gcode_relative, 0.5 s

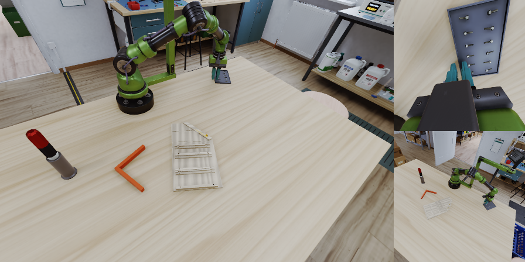R 30 479 20, 0 0 -100, 56 83 -1, 14. Camera 703 -203 584, -50 44 -74, 59 80 8

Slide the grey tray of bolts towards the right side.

G91 G1 X0.7 Y0.6 Z-3.2 A0.0 B0.0 C0.0 S10.0
